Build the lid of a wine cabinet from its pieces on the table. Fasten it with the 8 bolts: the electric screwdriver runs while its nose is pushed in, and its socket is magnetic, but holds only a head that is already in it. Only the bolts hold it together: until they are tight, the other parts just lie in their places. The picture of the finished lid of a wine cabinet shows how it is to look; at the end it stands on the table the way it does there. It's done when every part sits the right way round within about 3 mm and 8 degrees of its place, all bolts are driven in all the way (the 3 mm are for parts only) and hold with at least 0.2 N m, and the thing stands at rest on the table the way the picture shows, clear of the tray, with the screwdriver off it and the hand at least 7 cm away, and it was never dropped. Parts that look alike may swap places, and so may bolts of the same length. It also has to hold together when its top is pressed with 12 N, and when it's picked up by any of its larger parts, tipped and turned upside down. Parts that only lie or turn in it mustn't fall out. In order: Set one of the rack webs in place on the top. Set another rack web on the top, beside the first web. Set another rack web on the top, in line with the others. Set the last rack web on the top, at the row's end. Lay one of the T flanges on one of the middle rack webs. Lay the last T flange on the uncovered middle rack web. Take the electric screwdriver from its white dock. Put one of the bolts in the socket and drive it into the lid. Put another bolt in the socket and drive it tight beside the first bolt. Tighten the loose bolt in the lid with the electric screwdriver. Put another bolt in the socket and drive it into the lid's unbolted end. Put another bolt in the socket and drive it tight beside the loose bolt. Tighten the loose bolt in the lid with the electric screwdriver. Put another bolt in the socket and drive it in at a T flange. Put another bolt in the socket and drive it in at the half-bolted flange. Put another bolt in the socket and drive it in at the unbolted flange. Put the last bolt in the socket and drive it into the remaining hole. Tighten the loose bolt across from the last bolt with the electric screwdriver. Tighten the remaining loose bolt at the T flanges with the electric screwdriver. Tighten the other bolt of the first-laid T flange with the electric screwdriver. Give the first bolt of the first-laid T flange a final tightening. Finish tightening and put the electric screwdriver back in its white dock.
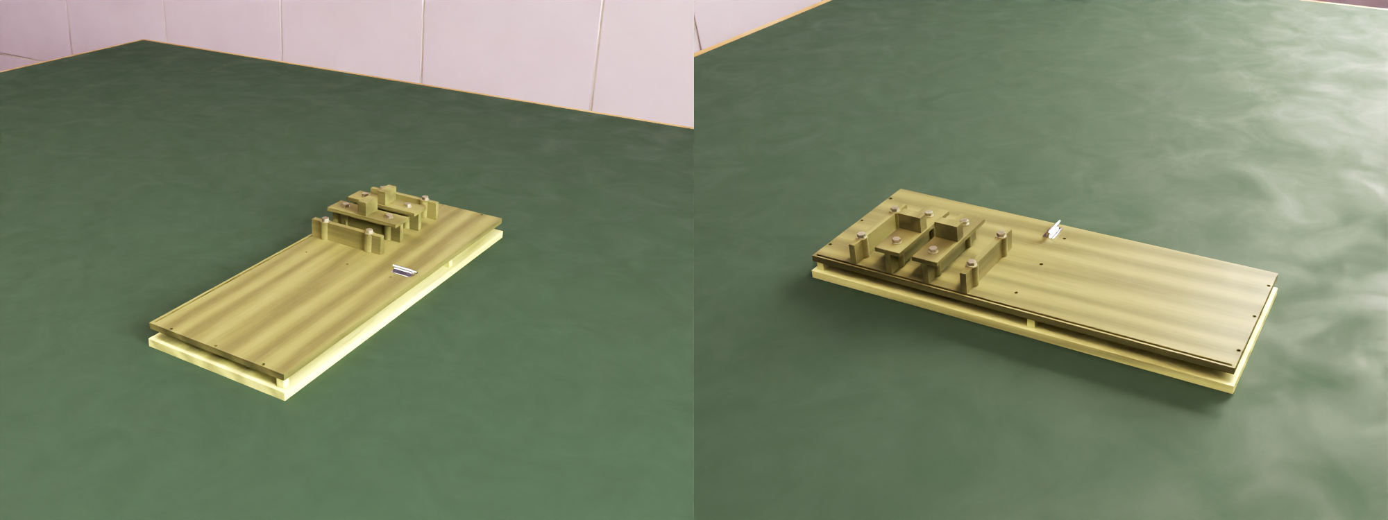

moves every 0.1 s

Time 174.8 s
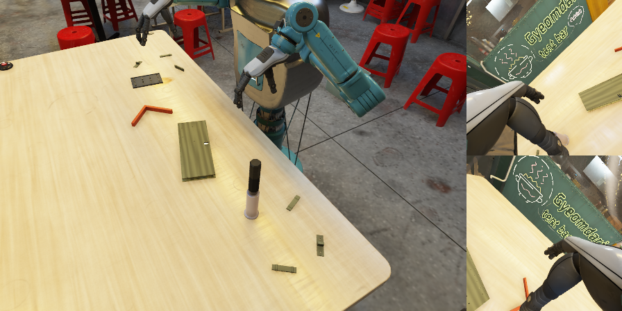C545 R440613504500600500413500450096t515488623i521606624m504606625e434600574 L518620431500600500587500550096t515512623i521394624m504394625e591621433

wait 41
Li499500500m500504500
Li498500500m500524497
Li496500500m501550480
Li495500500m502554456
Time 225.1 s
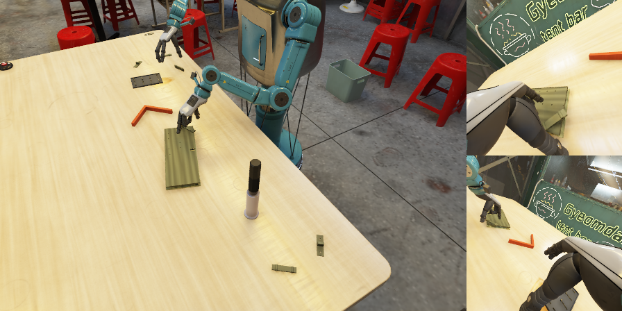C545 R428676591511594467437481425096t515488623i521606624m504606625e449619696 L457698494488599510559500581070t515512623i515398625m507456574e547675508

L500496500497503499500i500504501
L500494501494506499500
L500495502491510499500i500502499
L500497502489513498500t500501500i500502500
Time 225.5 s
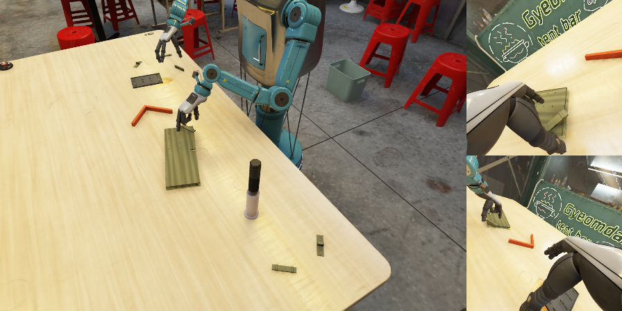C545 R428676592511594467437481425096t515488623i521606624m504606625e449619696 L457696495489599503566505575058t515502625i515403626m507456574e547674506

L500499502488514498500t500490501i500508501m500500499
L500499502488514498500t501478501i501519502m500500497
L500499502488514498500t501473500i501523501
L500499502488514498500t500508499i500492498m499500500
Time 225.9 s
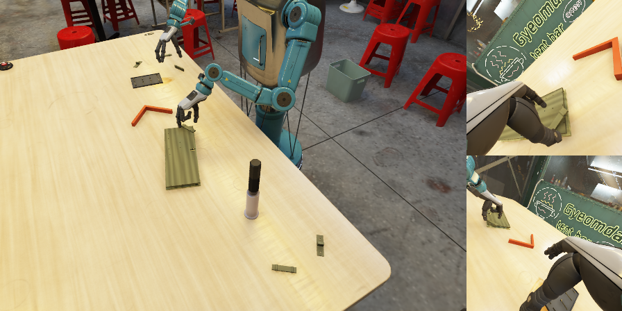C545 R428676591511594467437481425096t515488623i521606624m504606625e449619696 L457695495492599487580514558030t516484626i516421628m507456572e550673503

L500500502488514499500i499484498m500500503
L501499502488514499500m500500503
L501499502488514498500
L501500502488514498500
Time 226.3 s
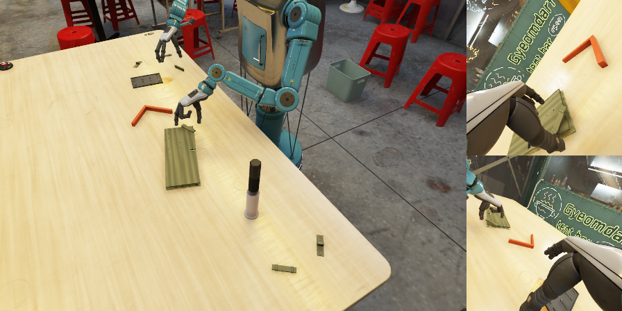C545 R428676591511594467437481425096t515488623i521606624m504606625e449619696 L457695495490595472590521538055t515500625i515405626m506456574e553671500

L500500503489514498500
L501500502489514498500
L501500502488514498500
L501500502488514499500
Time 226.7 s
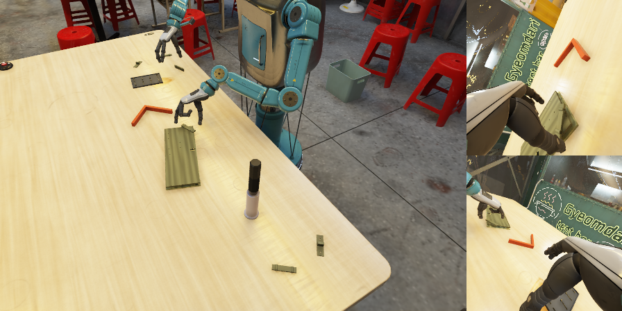C545 R428676591511594467437481425096t515488623i521606624m504606625e449619696 L457695495485590458596523515055t515501625i515405626m506456575e556669496

L501500502488514499500
L501500502488514498500e506491488
L501500501488514498500
L501500501488514498500
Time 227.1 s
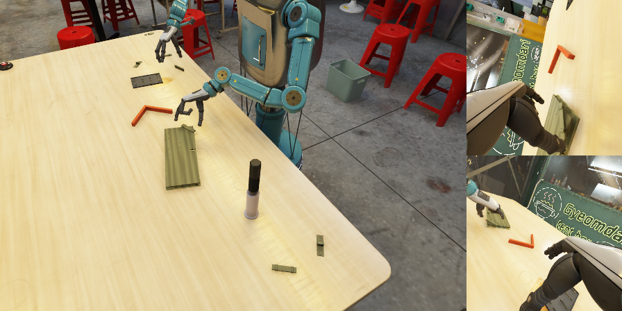C545 R428676591511594467437481425096t515488623i521606624m504606625e449619696 L457694496478582447597521491055t515501625i515405626m506456575e558666492

L501500502488514499500
L501500502488514499500
L502501501488514498500
L502501501489514498500
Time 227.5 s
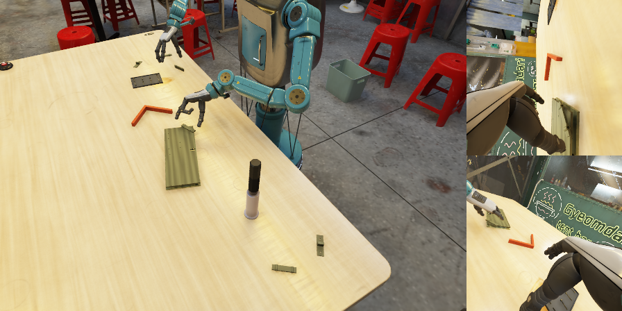C545 R428676591511594467437481425096t515488623i521606624m504606625e449619696 L457694496468572438594515469055t515501625i515405626m506456575e561662488

L502502501489514498500
L501501501488514498500
L501501500488513498500
L501503500489512498500
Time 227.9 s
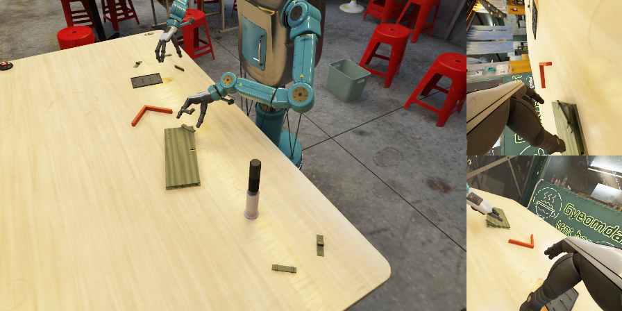C545 R428676592511594467437481425096t515488623i521606624m504606625e449619696 L457694496457562434586505449055t515501625i515405626m506456575e563658484

L501506500492509499500
L500507500495506500500
L500506501
hold
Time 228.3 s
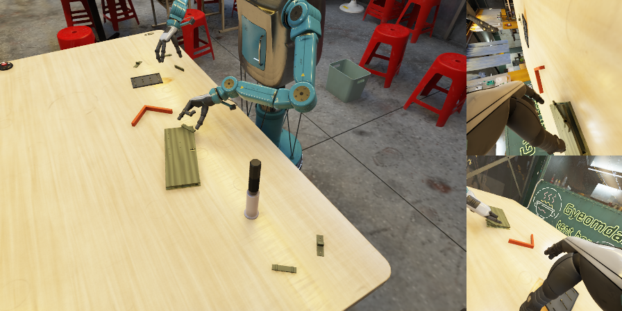C545 R428676591511594467437481425096t515488623i521606624m504606625e449619696 L457696496451557434581500441055t515501625i515405626m506456575e565657484

hold
hold
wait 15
L500504500
L500511500
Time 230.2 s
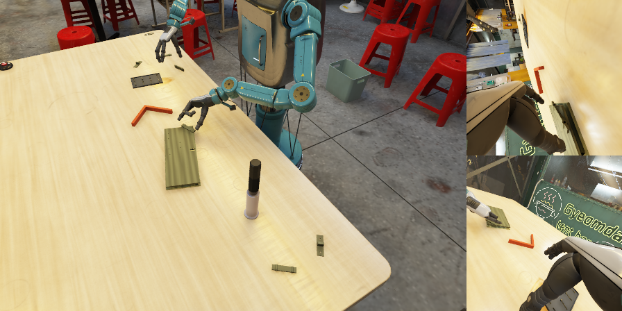C545 R428676591511594467437481425096t515488623i521606624m504606625e449619696 L457697497451557434581500441055t515501625i515405626m506456575e565658484

L500515500
L501514500
L500510500
L500505500
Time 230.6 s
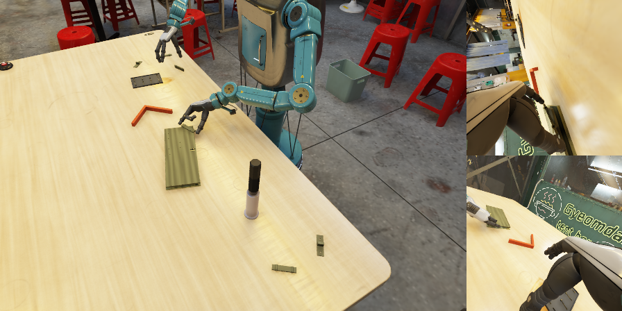C545 R428676591511594467437481425096t515488623i521606624m504606625e449619696 L457702496451557434581500441055t515501625i515405626m506456575e565660486

hold
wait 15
Lt500496500i500505500
Lt500490500i500510500
Lt500490500i500511500
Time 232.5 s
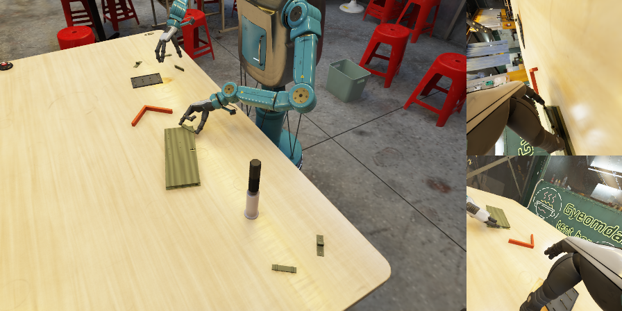C545 R428676591511594467437481425096t515488623i521606624m504606625e449619696 L457702496451557434581500441049t515497625i515410626m506456575e565660486

Lt500501500i500499500
Lt500497500i500503500m500500499
Lt500493500i500507500m500500497
Lt500491500i500509500
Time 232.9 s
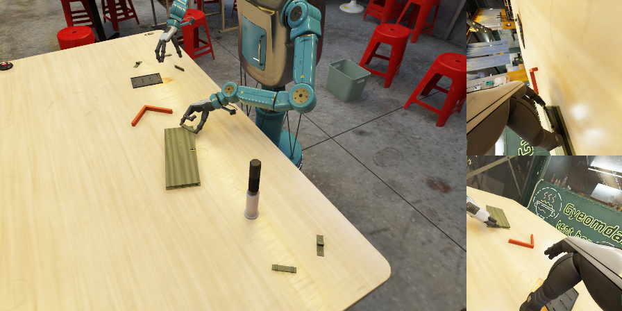C545 R428676591511594467437481425096t515488623i521606624m504606625e449619696 L457702496451557434581500441043t515493625i515414626m506456573e565660486

Lt500491500i500509500m500500497
Li501509500m500500497
Lm500500497
Lm500500497
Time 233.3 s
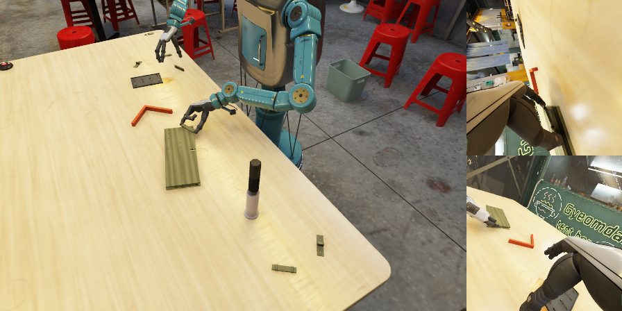C545 R428676591511594467437481425096t515488623i521606624m504606625e449619696 L457702496451557434581500441043t515493625i515415626m506456569e565660486

Lm500500497
Lm500500497
Lm500500497
Lm500500497
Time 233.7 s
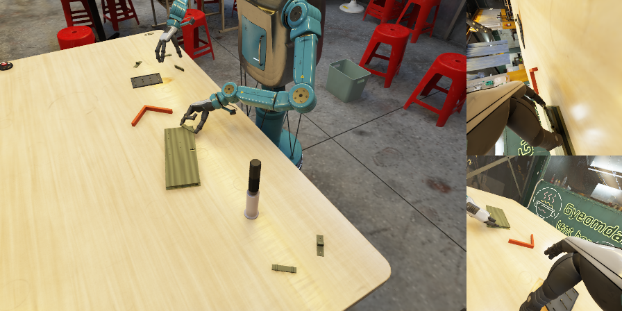C545 R428676591511594467437481425096t515488623i521606624m504606625e449619696 L457702496451557434581500441043t515493625i515415626m506456565e565660486

hold
Lm500499498
Lt501491500
hold
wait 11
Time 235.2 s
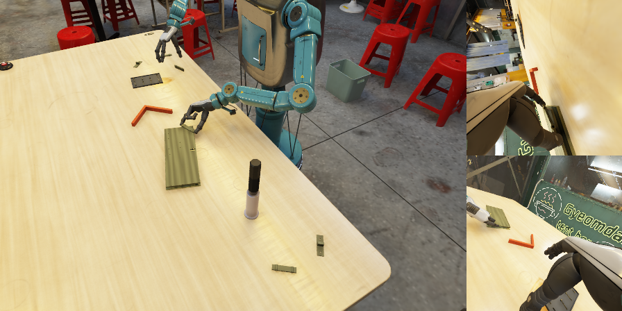C545 R428676591511594467437481425096t515488623i521606624m504606625e449619696 L457702496451557434581500441043t515493625i515415626m506455563e565660486

L500495500
L500488500501500499500
L499485499505498498500
L498486497510496498500
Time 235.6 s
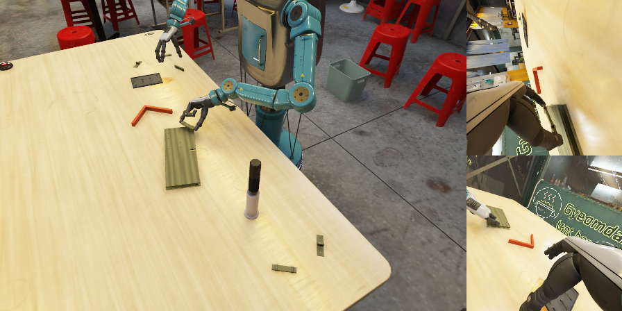C545 R428676592511594467437481425096t515488623i521606624m504606625e449619696 L457698496453561436582501442043t515493625i515415626m506455563e564658484

L497488495514495497500
L496489494516494496500
L495490493517493496500
L494491493517493496500e492487492
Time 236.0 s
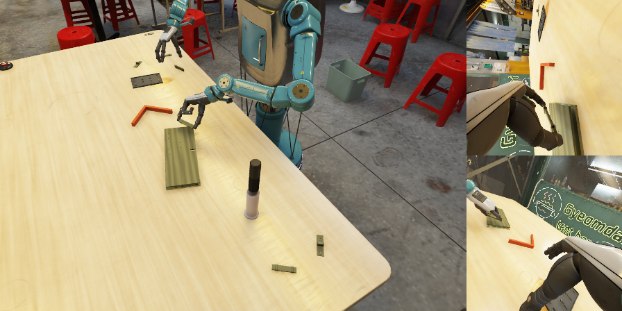C545 R428676592511594467437481425096t515488623i521606624m504606625e449619696 L456694494462576448587510451043t515493625i515415626m506455563e562654481

L494492492517494496500
L494493491517494496500
L494494492517493496500
L493494492517493496500
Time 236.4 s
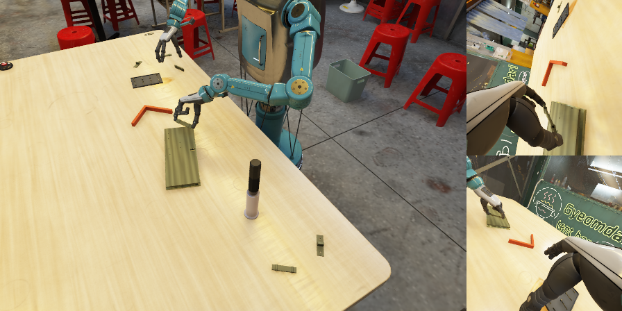C545 R428676591511594467437481425096t515488623i521606624m504606625e449619696 L454692492471589465592515463043t515493625i515415626m506455563e559649479

L493495492517494496500
L493496491517494496500
L493496490517493496500
L493497490517493496500
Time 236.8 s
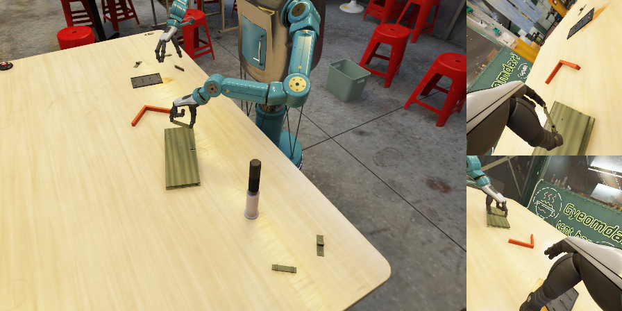C545 R428676591511594467437481425096t515488623i521606624m504606625e449619696 L451691489479597486595517476043t515493625i515415626m506455563e555647478

L492497490516494496500
L492498491516494496500
L493498491517493496500
L494499491517493496500
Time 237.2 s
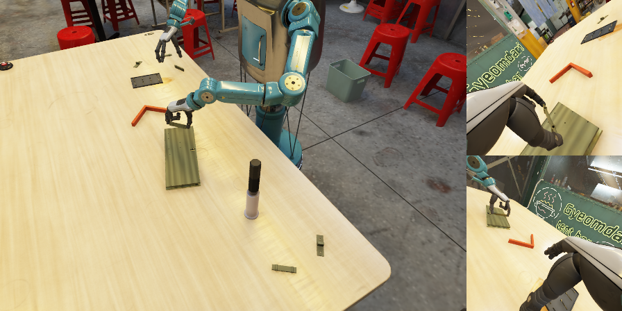C545 R428676591511594467437481425096t515488623i521606624m504606625e449619696 L448690486485599508598516489043t515493625i515415626m506455563e551646478

L494499491517493496500
L494500490516493496500
L494502491516494496500
L494502491516494497500
